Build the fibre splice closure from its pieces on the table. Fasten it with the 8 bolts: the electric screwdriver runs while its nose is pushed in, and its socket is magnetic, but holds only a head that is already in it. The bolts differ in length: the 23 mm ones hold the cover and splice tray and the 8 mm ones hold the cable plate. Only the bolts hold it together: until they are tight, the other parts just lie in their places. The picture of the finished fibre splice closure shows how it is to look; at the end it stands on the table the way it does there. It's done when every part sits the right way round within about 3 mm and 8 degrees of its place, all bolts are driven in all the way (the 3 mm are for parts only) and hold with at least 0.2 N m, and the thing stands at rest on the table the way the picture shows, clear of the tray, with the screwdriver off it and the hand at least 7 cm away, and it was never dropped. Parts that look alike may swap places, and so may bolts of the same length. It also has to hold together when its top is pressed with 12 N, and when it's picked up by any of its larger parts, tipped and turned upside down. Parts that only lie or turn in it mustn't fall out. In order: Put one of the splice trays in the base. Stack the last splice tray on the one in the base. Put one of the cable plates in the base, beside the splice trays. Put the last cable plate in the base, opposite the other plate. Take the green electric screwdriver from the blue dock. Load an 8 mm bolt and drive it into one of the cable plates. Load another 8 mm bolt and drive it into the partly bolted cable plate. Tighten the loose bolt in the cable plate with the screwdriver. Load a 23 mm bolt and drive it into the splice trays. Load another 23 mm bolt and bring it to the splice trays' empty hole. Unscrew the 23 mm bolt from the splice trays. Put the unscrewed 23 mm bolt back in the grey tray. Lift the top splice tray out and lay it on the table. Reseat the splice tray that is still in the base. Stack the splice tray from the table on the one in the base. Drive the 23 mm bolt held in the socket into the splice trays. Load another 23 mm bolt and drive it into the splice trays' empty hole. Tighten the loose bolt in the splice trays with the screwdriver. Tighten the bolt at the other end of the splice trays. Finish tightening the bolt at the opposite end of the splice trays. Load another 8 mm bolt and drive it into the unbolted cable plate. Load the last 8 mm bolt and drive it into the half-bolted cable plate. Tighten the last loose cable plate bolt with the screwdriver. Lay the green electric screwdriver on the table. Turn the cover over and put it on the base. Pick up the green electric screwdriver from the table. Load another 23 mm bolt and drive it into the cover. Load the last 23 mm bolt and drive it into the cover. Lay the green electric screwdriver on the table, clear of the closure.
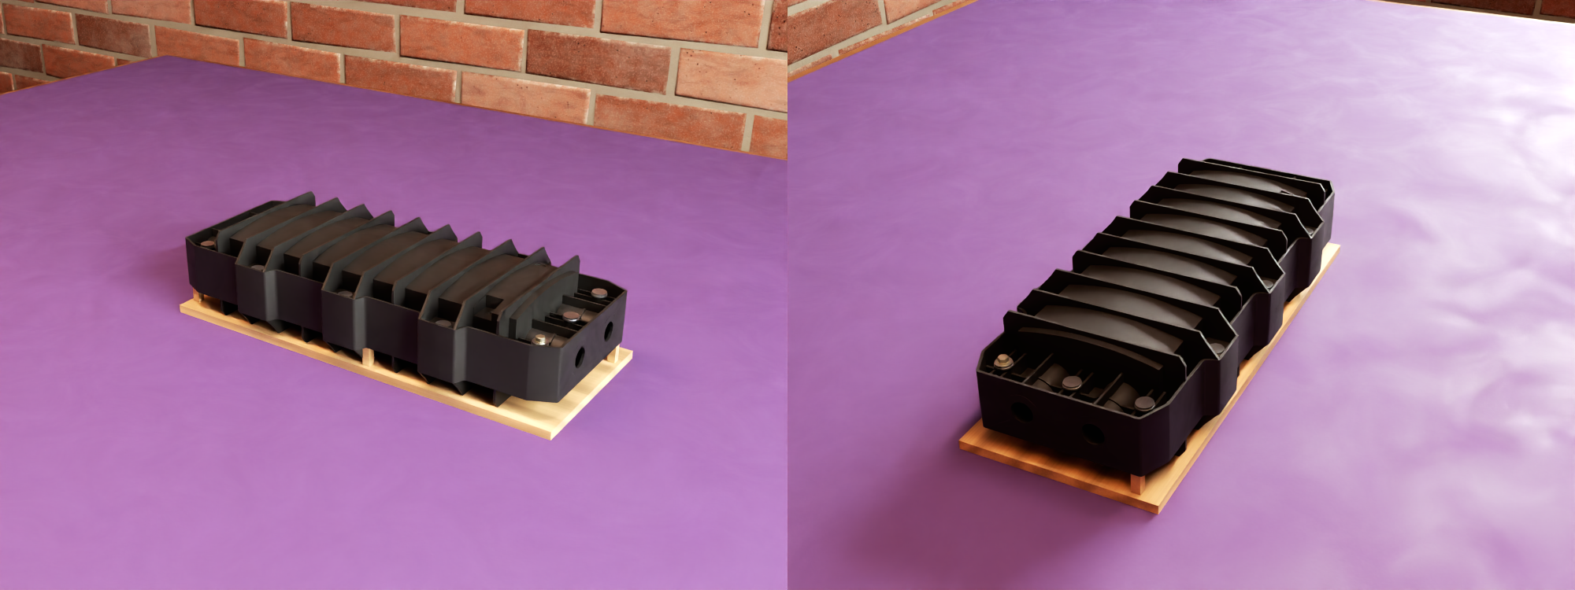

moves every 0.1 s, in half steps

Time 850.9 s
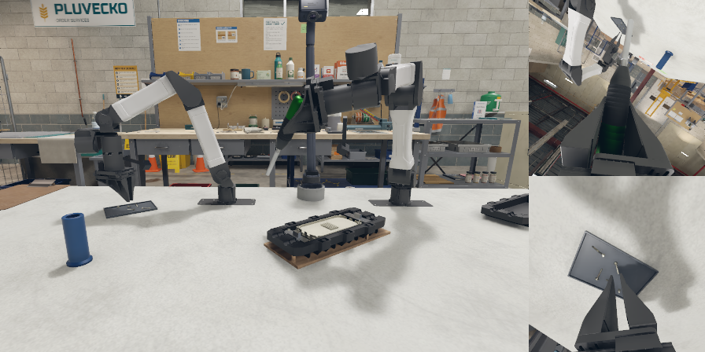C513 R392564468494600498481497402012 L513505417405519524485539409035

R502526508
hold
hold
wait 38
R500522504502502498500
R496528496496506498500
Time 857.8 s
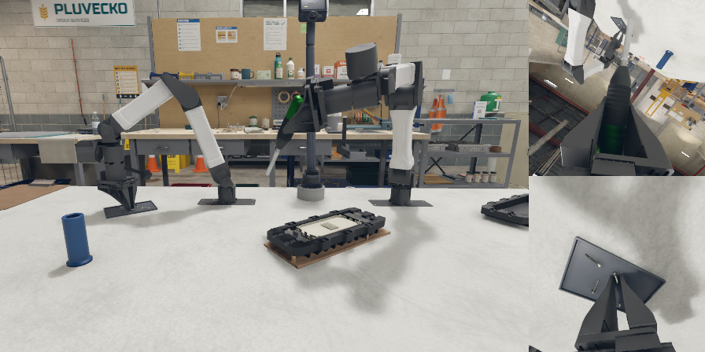C513 R392571468495600497479496402012 L512505417405518524484539409035

hold
R502522496496502496497
hold
hold
hold
R500522496496502496497
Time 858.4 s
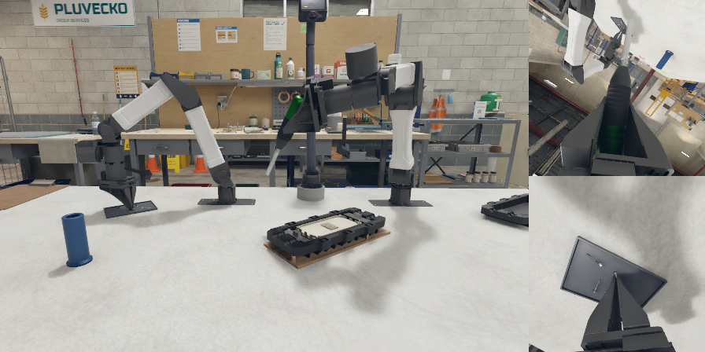C513 R392571468495600497478496402002 L512505417405518524484539409035

hold
hold
R500522494496502496506
hold
hold
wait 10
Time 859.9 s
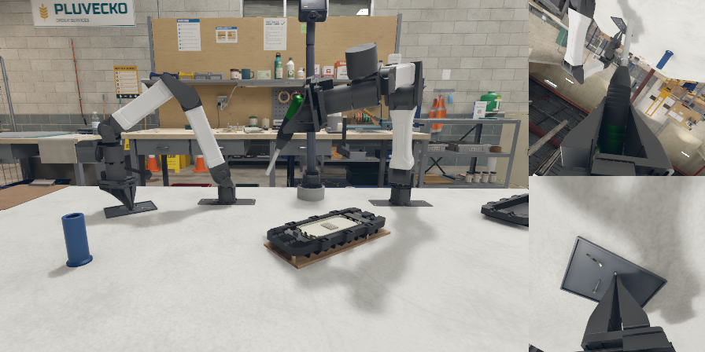C513 R392571468495600497478496402002 L512505417405518524484539409035

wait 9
R502512494
R504486490496502498500
R506460484494502500500
R512444480494502498500
R517432472490504496500
R521422454486506496500
R535426435480506494500
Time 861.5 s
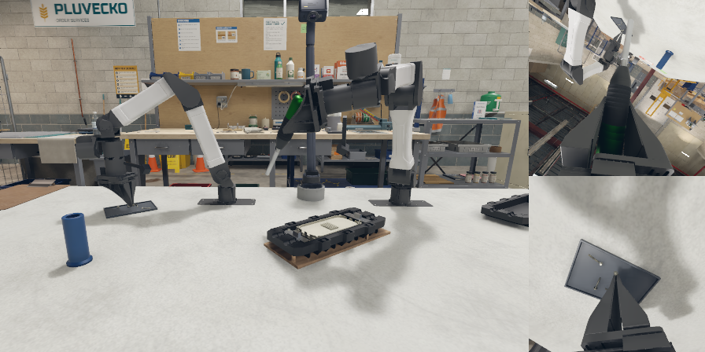C513 R394566466498600495478495403002 L512505417405518524484539409035

R564442413476506486500
R590458400472506477500
R608468392471506471500
R624474392471506465500
R636474400473506461500
